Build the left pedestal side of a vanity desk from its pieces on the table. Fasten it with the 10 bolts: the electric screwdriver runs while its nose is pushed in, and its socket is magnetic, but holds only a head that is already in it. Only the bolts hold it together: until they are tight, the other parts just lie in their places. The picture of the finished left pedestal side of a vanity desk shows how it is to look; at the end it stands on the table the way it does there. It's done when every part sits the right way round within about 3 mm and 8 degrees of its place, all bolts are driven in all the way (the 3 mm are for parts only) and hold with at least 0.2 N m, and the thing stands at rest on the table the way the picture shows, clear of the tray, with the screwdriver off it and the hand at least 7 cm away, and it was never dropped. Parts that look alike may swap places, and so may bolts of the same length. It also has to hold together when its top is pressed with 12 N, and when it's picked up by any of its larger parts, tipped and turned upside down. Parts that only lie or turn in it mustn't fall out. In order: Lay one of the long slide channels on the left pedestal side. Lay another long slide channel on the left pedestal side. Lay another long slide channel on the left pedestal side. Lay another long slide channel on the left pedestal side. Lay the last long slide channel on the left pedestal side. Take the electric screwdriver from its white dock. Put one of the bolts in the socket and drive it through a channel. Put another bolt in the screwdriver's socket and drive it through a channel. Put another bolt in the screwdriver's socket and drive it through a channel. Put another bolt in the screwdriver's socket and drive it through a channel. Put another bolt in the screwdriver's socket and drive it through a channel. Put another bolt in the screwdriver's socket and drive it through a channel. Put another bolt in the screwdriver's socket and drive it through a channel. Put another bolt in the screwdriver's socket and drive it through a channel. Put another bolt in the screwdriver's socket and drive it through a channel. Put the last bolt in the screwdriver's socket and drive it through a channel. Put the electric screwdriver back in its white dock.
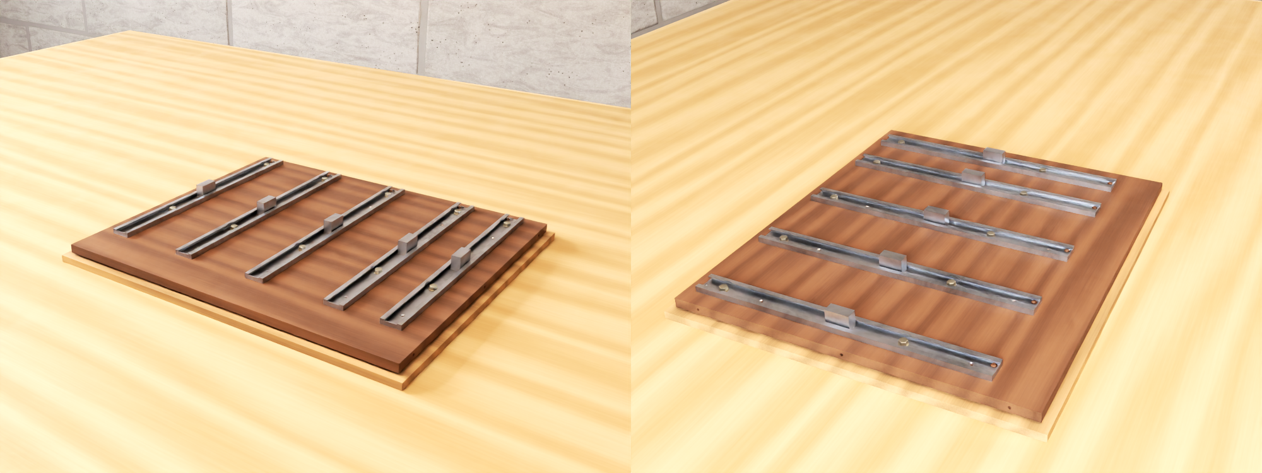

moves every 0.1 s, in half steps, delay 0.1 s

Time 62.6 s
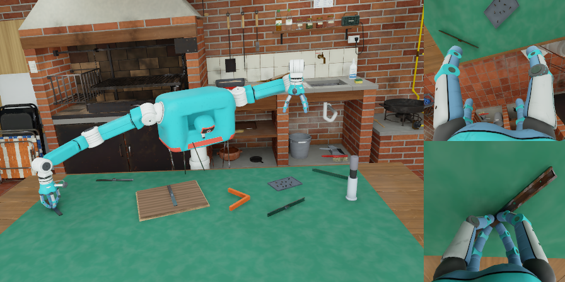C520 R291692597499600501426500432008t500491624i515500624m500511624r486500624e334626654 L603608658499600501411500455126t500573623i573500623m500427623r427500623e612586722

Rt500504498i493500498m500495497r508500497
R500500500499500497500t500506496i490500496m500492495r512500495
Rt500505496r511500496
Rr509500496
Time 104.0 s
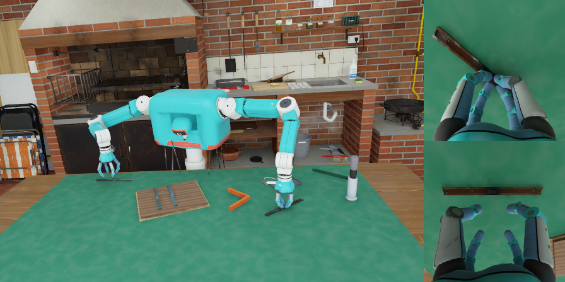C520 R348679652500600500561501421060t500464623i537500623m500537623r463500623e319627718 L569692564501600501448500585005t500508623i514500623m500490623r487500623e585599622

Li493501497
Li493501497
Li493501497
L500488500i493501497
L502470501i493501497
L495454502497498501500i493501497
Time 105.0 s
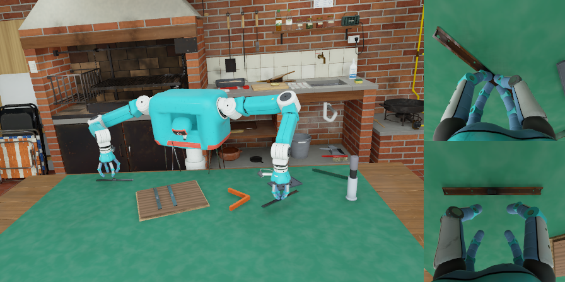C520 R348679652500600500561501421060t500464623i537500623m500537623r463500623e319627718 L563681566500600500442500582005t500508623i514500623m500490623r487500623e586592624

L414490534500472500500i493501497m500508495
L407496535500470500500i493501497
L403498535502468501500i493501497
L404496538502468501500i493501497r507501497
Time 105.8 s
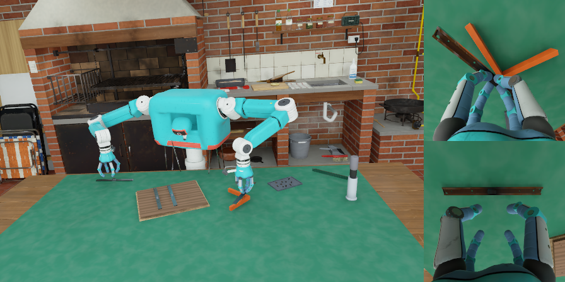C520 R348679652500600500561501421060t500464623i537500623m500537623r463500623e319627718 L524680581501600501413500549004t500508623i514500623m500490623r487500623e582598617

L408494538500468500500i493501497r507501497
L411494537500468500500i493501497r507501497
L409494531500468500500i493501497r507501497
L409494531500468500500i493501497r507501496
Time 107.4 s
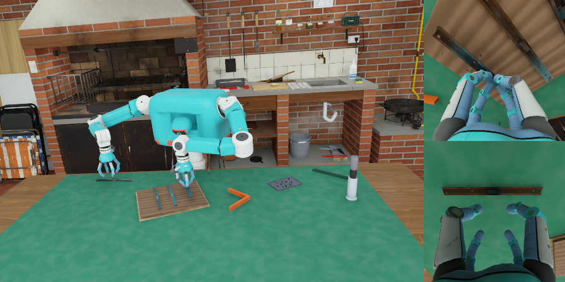C520 R348679652500600500561501421060t500464623i537500623m500537623r463500623e319626719 L456680606500600501404500473004t500508623i514500623m500490623r487500622e527628592

L499496502500500500500i493501497m501507496r506501497
Li493501497m501507496r506501497
Li493501497m501507496r506501497
L502496501i493501496m501507496r506501497
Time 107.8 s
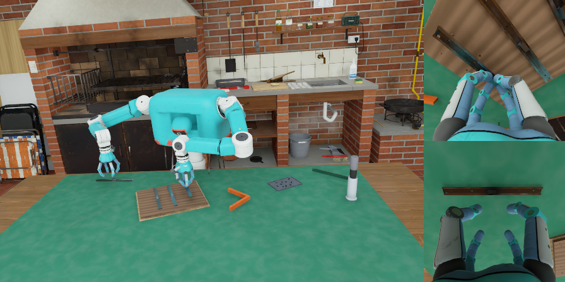C520 R348679652500600500561501421060t500464623i537500623m500537623r463500623e319626719 L456680606500600501404500473004t500508623i514500623m500490623r487500622e527628592

Li493501497m501507497r506501498
Li493501497m501507497r506501497
Li493501497m501507497r506501497
Li493501497m501507496r507501497
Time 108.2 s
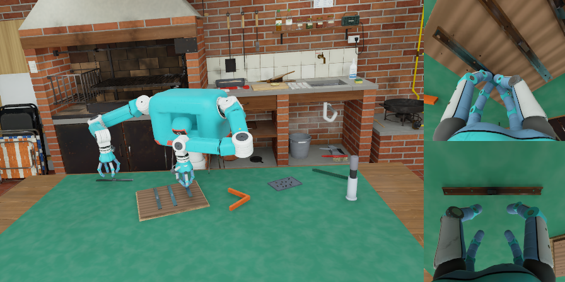C520 R348679652500600500561501421060t500464623i537500623m500537623r463500623e319626719 L456680606500600501404500473004t500508623i514500623m500490623r487500622e527628592

Li493501497m501507496r506501497
Li493501497m501507496r506501497
L499500502i493501497m501507497r506501497
L497508501500498500500i493502497m501507497r506501497
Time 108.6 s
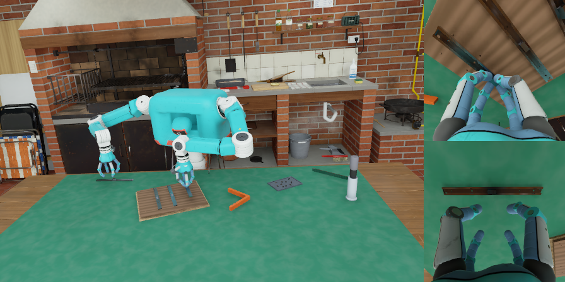C520 R348679652500600500561501421060t500464623i537500623m500537623r463500623e319626719 L456680606500600501404500473004t500508623i514500623m500490623r487500622e527628592

L496516500i493502497m501507497r506501497
L496522500499498502500i493502497m501507496r506501497
L497522501i493502497m501507496r506501497
L499514502i493502497m501507496r506501497
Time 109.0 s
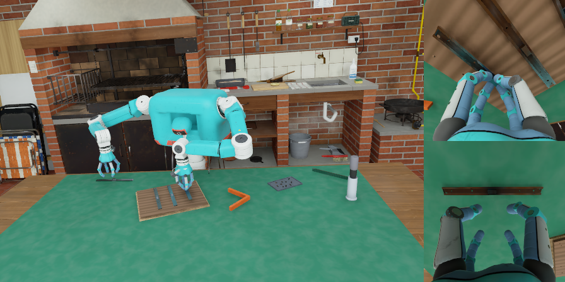C520 R348679652500600500561501421060t500464623i537500623m500537623r463500623e319626719 L455685606500600501404500471004t500508623i514500623m500491623r487500622e527630593

L499506502i493502497m501506497r506501498
L499504502i493502497m501506497r506501498
L499504502i493502497m501506497r506502498
L499502502i493502497m501507497r506502497
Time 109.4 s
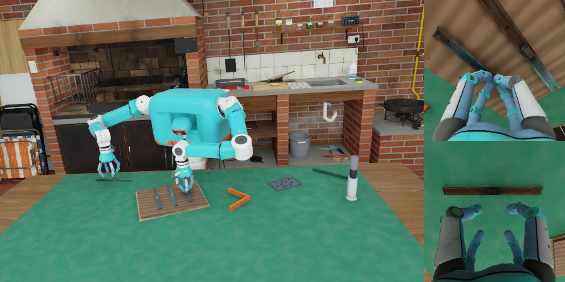C520 R348679652500600500561501421060t500464623i537500623m500537623r463500623e319626719 L455688606499600501404500471004t500508623i514500623m500491623r487500623e527632594

L500500500i493502497m501507497r506502497
L502500501t500494497i493502497m501507497r506502497
Li493502497m501506496r506502497
Lt500495498i493502497m501506497r506502497
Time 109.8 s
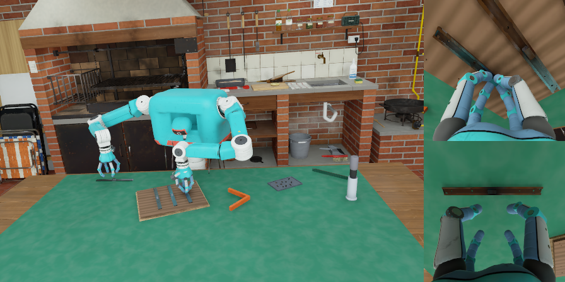C520 R348679652500600500561501421060t500464623i537500623m500537623r463500623e319626719 L455688606499600500404499471004t500508623i514500623m500491623r487500623e527632594

Lt500495497i493502497m501506497r506502497
Li493502497m501506497r506502497
Li493502497m501506497r506502497
Li493502497m501506497r506502498
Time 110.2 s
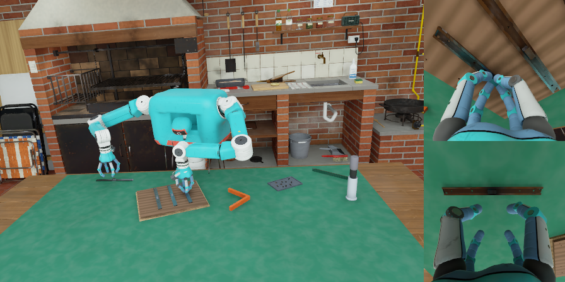C520 R348679652500600500561501421060t500464623i537500623m500537623r463500623e319626719 L455688606499600501404500471004t500508623i514500623m500491623r487500622e527632594

Li493502497m501506497r506502498
Li493502497m501506497r506502497
Li493502497m501506497r506502497
Li493502497m501506497r506502497
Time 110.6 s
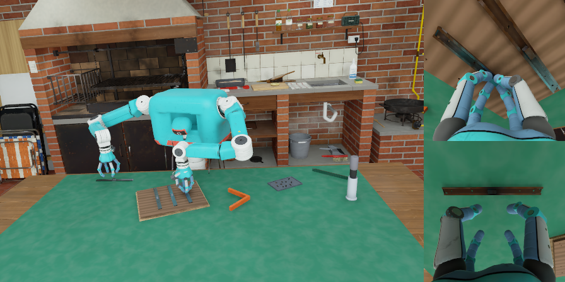C520 R348679652500600500561500421060t500464623i537500623m500537623r463500623e319626719 L455688606499600501404500471004t500508623i514500623m500491623r487500623e527632594

Li493502497m501506497r506502497
Li493502497m501506497r506502497
L502496501i493502497m501506497r506502497
Li492502497m501506497r506502497
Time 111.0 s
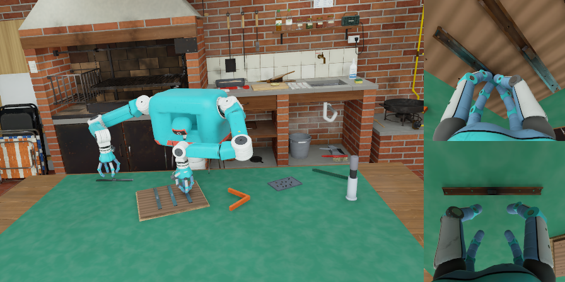C520 R348679652500600500561501421060t500464623i537500623m500537623r463500623e319626719 L455688606499600501404500471004t500508623i514500623m500491623r487500622e527632594

L502494501i493502496m501506497r506502497
L501494503500502500500i493502496m501506497r506502497
Li493502496m501506497r506502497
L500496500i493502497m501506497r506502497
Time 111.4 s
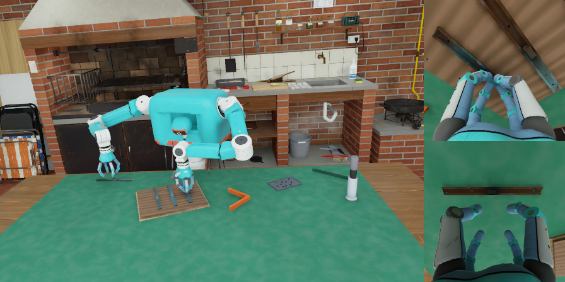C520 R348679652500600500561501421060t500464623i537500623m500537623r463500623e319626719 L455688607500600501404500472004t500508623i514500623m500491623r487500622e527632594

L500498500i493502497m501506497r506502497
L499498502i493502497m501506497r506502497
Li493502497m501506497r506502497
Li493502497m501506497r506502497
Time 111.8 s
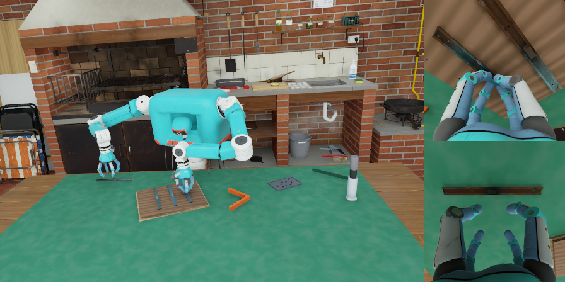C520 R348679652500600500561501421060t500464623i537500623m500537623r463500623e319626719 L455688607500600501404500472004t500508623i514500623m500491623r487500622e527632594

Li493502497m501506497r506502497
Li493502497m501506497r506502497
Li493502497m501506497r506502497
Li493502497m501506497r506502497
Li493503497m501506497r506502497
Li493503497m501506497r506502497
Li493503497m501506497r506502497
Li493503497m501505497r506502497
Li493503497m501505497r506502497
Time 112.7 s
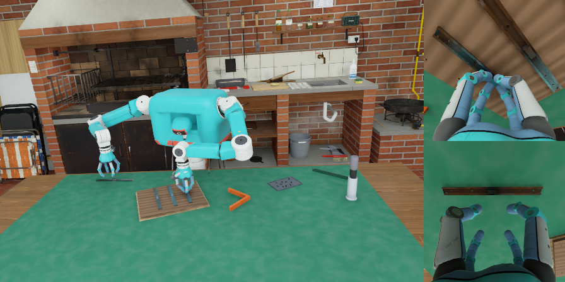C520 R348679652500600500561501421060t500464623i537500623m500537623r463500623e319626719 L455688607500600501404500472004t500508623i514500623m500491623r487500622e527632594

Lt500494497i493503497m501506497r506502497
Li492503497m501506497r506502497
Li492503497m501506498r506502498
Lt500495498i492503497m501506498r506502498
Li493503496m501506497r506502497
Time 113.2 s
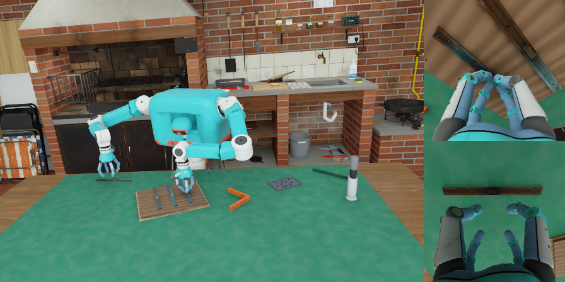C520 R348679652500600500561501421060t500464623i537500623m500537623r463500623e319626719 L455688607500600501404500472004t500508623i514500623m500490623r486500623e527632594

Li493503496m501506497r506503497
Lt500494497i493503497m501506497r506503497
Li493503497m501506497r506503497
Lt500495497i493503497m501506497r506503497
Li492503497m501506497r506503497
Li492503497m501506497r506503497
Li493503497m501506497r506503497
Li493503496m501506497r506503497
Li493503496m501506497r506503497
Li493503496m501506497r506503497
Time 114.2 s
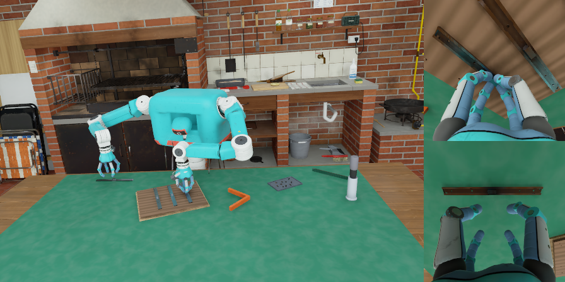C520 R348679652500600500561501421060t500464623i537500623m500537623r463500623e319626719 L455688607500600501404500472004t500508623i514500623m500491623r486500622e527632594

Li493503497m501506497r506503497
Li493503497m501506497r506503497
Li493503497m501506497r506503497
Li493503497m501506497r506503497
Li493503497m501506497r506503497
Li492503497m501506497r506503497
Li492503497m501506497r506503498
Li493503497m501506497r506503498
Li493503496m501506496r506503497
Li493503497m501506497r506503497
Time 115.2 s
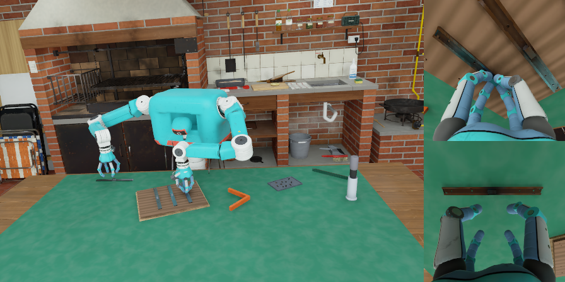C520 R348679652500600500561501421060t500464623i537500623m500537623r463500623e319626719 L455688607500600501404500472004t500508623i514500623m500491623r486500623e527632594

Li493503497m501506497r506503497
Li493503497m501506497r506503497
Lt500494497i492503496m501506497r506503497
Li492503496m501506497r506503497
Li493503496m501506497r506503497
Lt500495497i493503497m501506497r506503497
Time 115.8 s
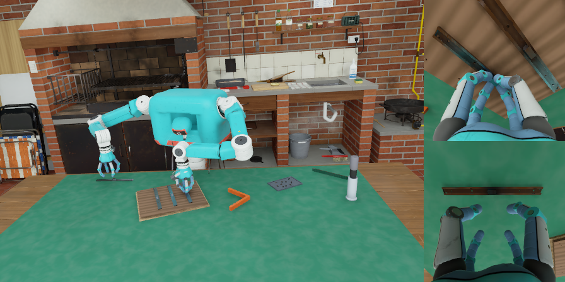C520 R348679652500600500561501421060t500464623i537500623m500537623r463500623e319626719 L455688607500600501404500472004t500508623i514500623m500490623r486500622e527632594

Li493502497m501506497r506503497
Li493502497m501506497r506503497
Li492502497m501506497r506503498
Li492503497m501506497r506503498
Li493503497m501506497r506503498
Li493503496m501506497r506503497
Li493503496m501506497r506503497
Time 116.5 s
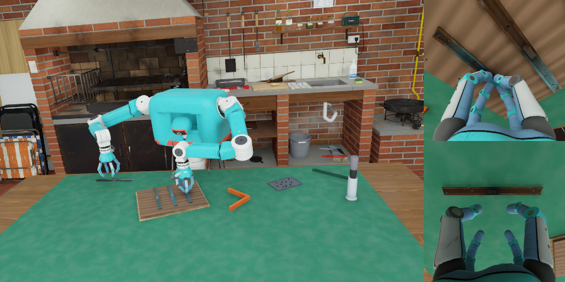C520 R348679652500600500561501421060t500464623i537500623m500537623r463500623e319626719 L455688607500600501404500472004t500508623i514500623m500490623r486500623e527632594

Li493503497m501506497r506503497
Li493503497m501506497r506503497
Li493503497m501506497r506503497
Li492503497m501506497r506503497
Li492503497m501506497r506503497
Li492503497m501506497r506503497
R499498502500502500500t500504500i497500500m500496500r504500500 Lt500496498i494502497m501505498r505502498
R499506513498524499500t500505499i493500499m500492498r508500498 Lt500498499i498501499m500502499r502501499
R500516526498552499500t500513496i482500495m500481494r519500494 Lt500501500i501500500m500499500r499500500
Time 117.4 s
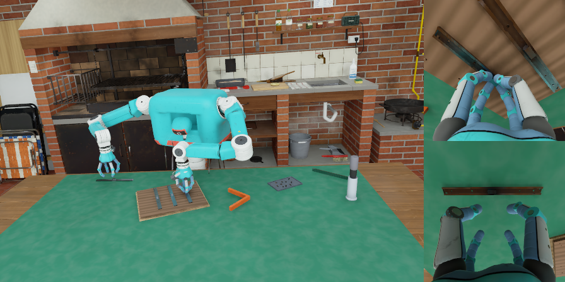C520 R348679652500600500561501421059t500464623i536500623m500536623r464500623e319626719 L455688607500600501404500472004t500508623i514500623m500490623r486500623e527632594

R499524539500574500500t500520493i472500489m500472489r528500489 Lt500502500i502500500m500498500r498500500
R499530543500586500500t500501501i500500501m500500501r500500501 L500496500t500503500i503500500m500497500r497500500
R500532537500576500500t500496502i504500503m500505503r495500503 L501492498t500504500i504500500m500496500r496500500
R500530526500556500500t500491504i513500506m500514506r487500506 L502484501t500513500i511500500m500488500r489500500
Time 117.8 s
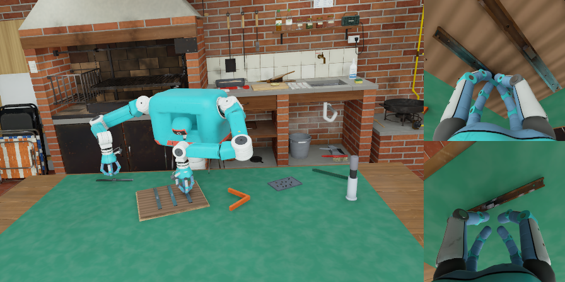C520 R348685660500600500515500401022t500480619i516500617m500515617r485500617e320629726 L455688606500600501404500472008t500510623i516500623m500488623r484500623e527632594

R503524514500532500500 L506470500t500515500i512500500m500486500r488500500
R501518507 L507458499i508500500r492500500
R501510503 L504466500e500462485
L502484501e495450481
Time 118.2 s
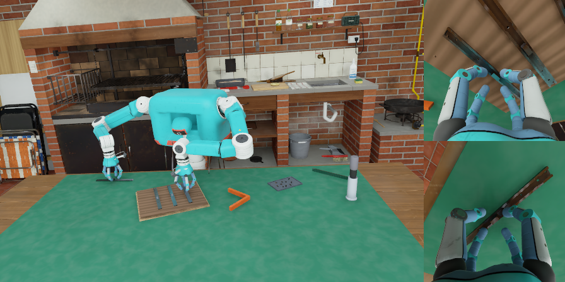C520 R348691663500600500487500401044t500471623i528500623m500528623r472500623e321632730 L456683606499600501404500472034t500524623i526500623m500477623r474500623e528629593

Rr499500500 Lt500501500e494448484
Le492448488
R501496503 L513492501t500508500i507500500m500492500r493500500e504452491
L536482496t500510500i510500500m500490500r490500500
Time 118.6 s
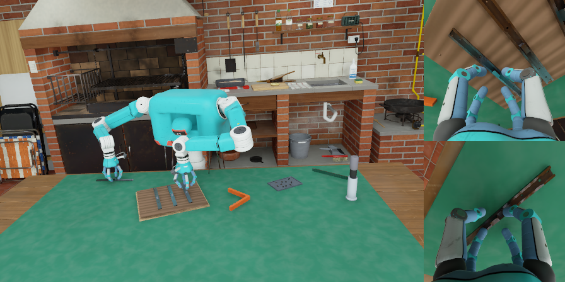C520 R348691663500600500488500401045t500471623i528500623m500529623r472500623e321633730 L456681606500600500404500472039t500526623i527500623m500474623r473500623e526618589

L563478489500502500500t500509500
L583484483500504500500
L595492479
L598498478500504500500
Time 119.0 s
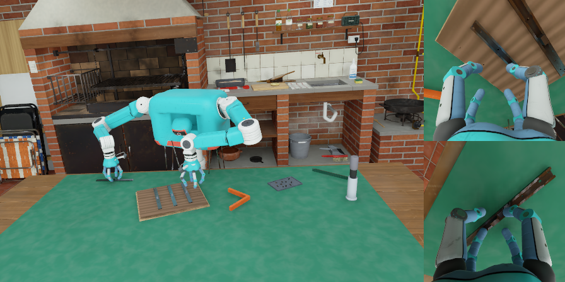C520 R348691663500600500488500401045t500471623i529500623m500529623r471500623e321633730 L466679604499600500404500473057t500536623i535500624m500465623r465500623e539612590

L600500479
L605502477501504498500
L608502476501504498500e589456552
L604498474500504500500
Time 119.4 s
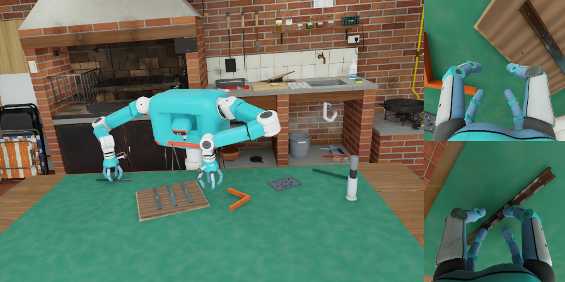C520 R348691663500600500488500401045t500471623i529500623m500529623r471500623e321633730 L487679599499600500403500475059t500537623i537500624m500464623r464500623e560606599

L602496473500504500500
L604496474
L606496475500504500500
L605498481
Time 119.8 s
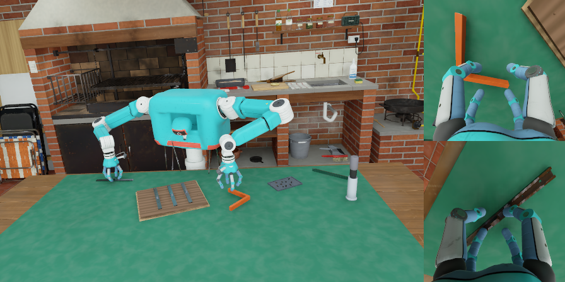C520 R348691663500600500488500401045t500471623i529500623m500529623r471500623e321633730 L513679593500600501402500478059t500537623i537500624m500464623r463500623e577596612

L600498494500504500500
L597496512
L595494527501504498500
L599494537501504498500
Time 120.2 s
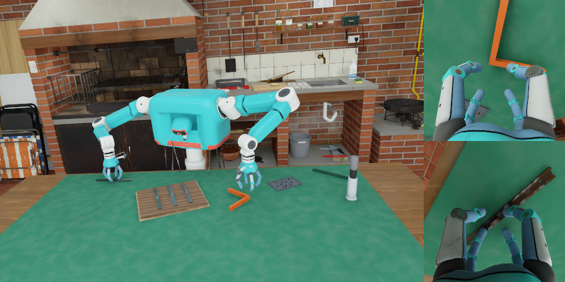C520 R348691663500600500488500401045t500471623i529500623m500529623r471500623e321633730 L535679591499600501402499481059t500537623i537500623m500464623r463500623e586586626

L602496540500504500500
L602494542500504500500
L600494540500504500500e505458565
L600496540500504500500
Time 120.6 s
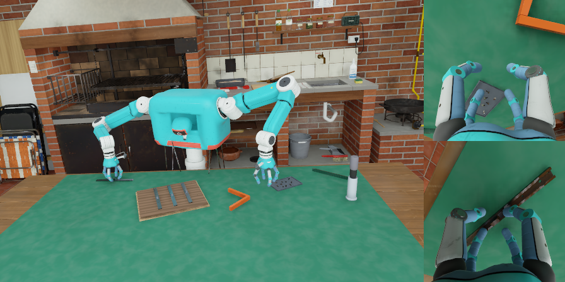C520 R348691663500600500488500401045t500471623i529500623m500529623r471500623e321633730 L557679599500600501401500484059t500537623i537500623m500464623r463500623e589575640

L600498542500504500500
L598498545
L596498544500504500500
L599498543
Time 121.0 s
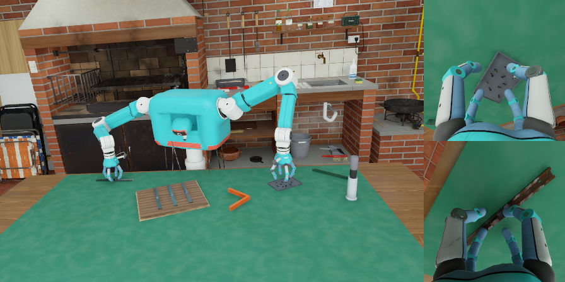C520 R348691663500600500488500401045t500471623i529500623m500529623r471500623e321633730 L578679608500600501401500486059t500537623i537500623m500464623r463500623e589568651

L598498541500504500500
L599498537501506498500
L601496538501506498500e511512531
L602494542500504500500
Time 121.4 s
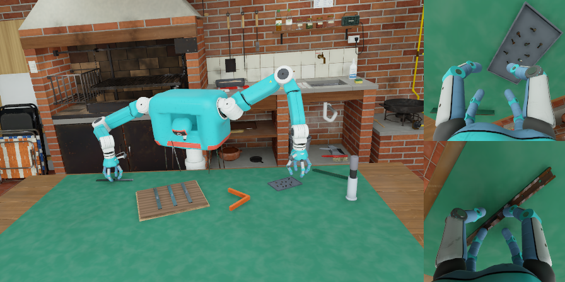C520 R348691663500600500488500401045t500471623i529500623m500529623r471500623e321633730 L600679617500600501401500489059t500537623i537500623m500464623r463500623e589566657

L601494544500504500500
L600496542500506500500
L599498539
L600500540501504498500
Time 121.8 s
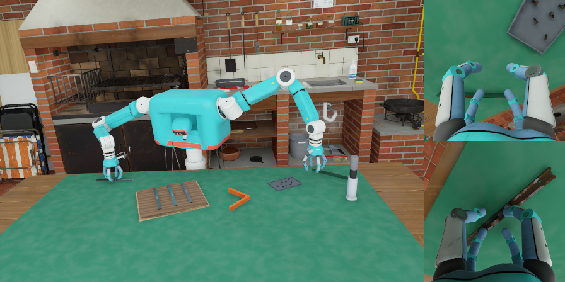C520 R348691663500600500488500401045t500471623i529500623m500529623r471500623e321633730 L622679626499600501400499492059t500537623i537500623m500464623r463500623e592571663

L588500534501504498500e514540508
L558498522498504499500
L536492513498504499500e510542543
L530494512e511558563
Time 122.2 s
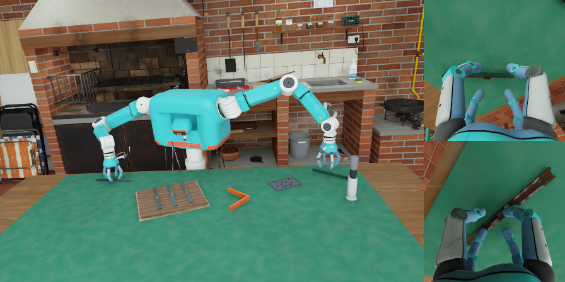C520 R348691663500600500488500401045t500471623i529500623m500529623r471500623e321633730 L640679633499600500400499495059t500537623i537500623m500464623r463500623e595579665

L530500517501498498500e508554544
L529500514e505538519
L528498510e504534510
L531496513500502500500e503536508
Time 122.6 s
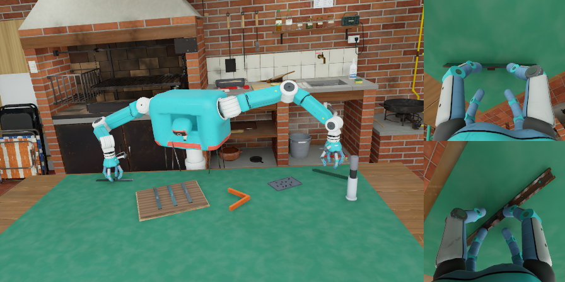C520 R348691663500600500488500401045t500471623i529500623m500529623r471500623e321633730 L646679635500600500400500495059t500537623i537500623m500464623r463500623e597589674

L531496515e503534503
L520496508
L506496500
hold
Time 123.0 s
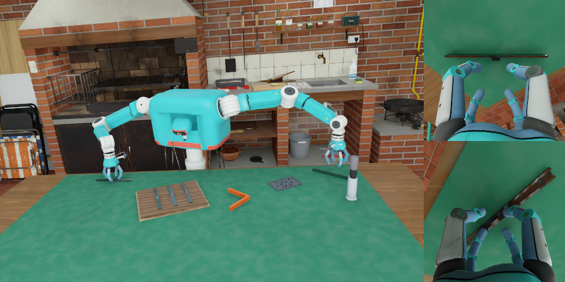C520 R348691663500600500488500401045t500471623i529500623m500529623r471500623e321633730 L651679638500600500400500496059t500537623i537500623m500464623r463500623e597596675

hold
hold
hold
hold
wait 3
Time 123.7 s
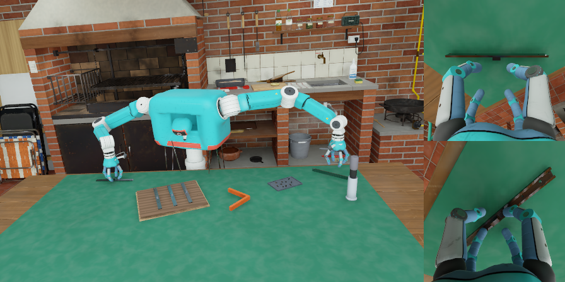C520 R348691663500600500488500401045t500471623i529500623m500529623r471500623e321633730 L652679638500600500400500496059t500537623i537500623m500464623r463500623e597596675

hold
R500498500
R501502498
R503506497t500505500i495500500m500495500r505500500
R503504499
Rt500505500i495500500
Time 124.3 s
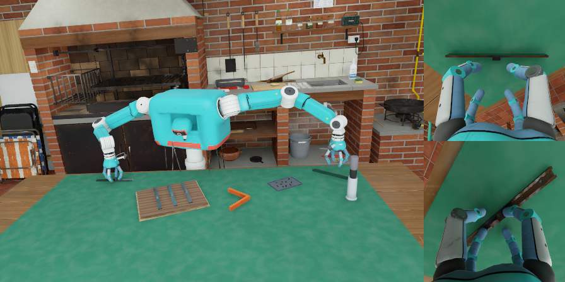C520 R349692663500600500488500401043t500472623i528500623m500528623r472500623e321634730 L652679638500600500400500496059t500537623i537500623m500464623r463500623e597595675

Rt500505500i495500500m500495500r505500500
Rt500505500i495500500m500495500r505500500
Rt500505500i495500500m500495500r505500500
Rt500505500i495500500m500495500r505500500
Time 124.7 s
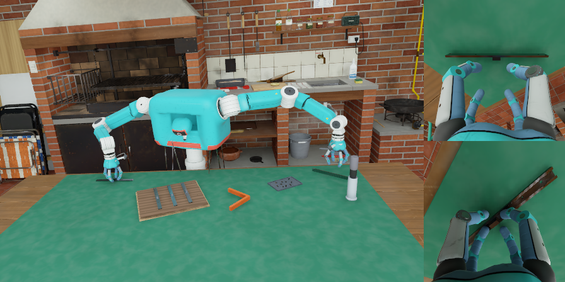C520 R349693663500600500488500401031t500479623i522500623m500522623r478500623e321634730 L652679638500600500400500496059t500537623i537500623m500464623r463500623e597595675

Rt500505500i495500500m500495500r505500500
Rt500505500i495500500m500495500r505500500
Rt500505500i495500500m500495500r505500500
Rt500505500i494500500m500495500r505500500
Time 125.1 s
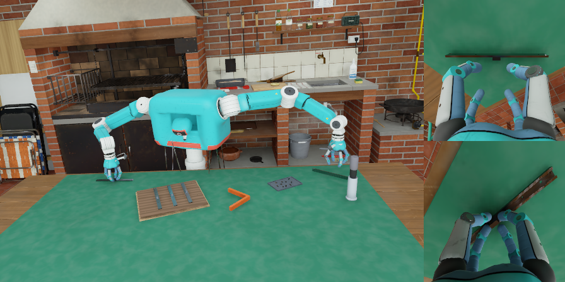C520 R349693663500600500488500401019t500485623i517500623m500517623r483500623e321634730 L652679638500600500400500496059t500537623i537500623m500464623r463500623e597596675

Rt500505500i494500500m500495500r503500500
Rt500505500i499500500m500495500r500500499
R500498500t500500499m500494500r500500499
Rt500501499i496500498m500498499r503500498
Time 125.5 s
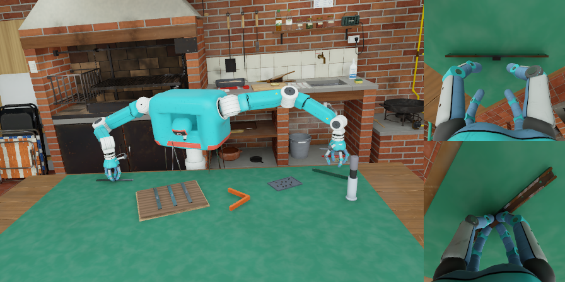C520 R349692663500600500488500401010t500490623i513500624m500512623r485500624e321634730 L652679638500600500400500496059t500537623i537500623m500464623r463500623e597595675

Rt500504498i490500496m500494497r509500497
Rt500506498i488500495m500492495r511500496
Ri489500495m500493496
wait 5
Rm500494497
hold
hold
hold
hold
